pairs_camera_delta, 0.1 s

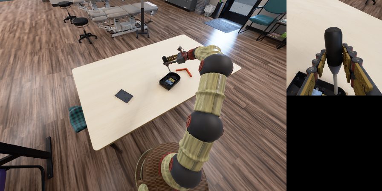R 212 -309 959, -68 0 73, 41 -83 39, 36. Base. Camera 793, 0 -59 -81

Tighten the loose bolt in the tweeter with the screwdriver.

position x=+31 y=+0 z=-20 rotation rx=+0.9 ry=-5.1 rz=+3.6 grip=-36 | base forward=+0 left=+0 turn_left=+0.0
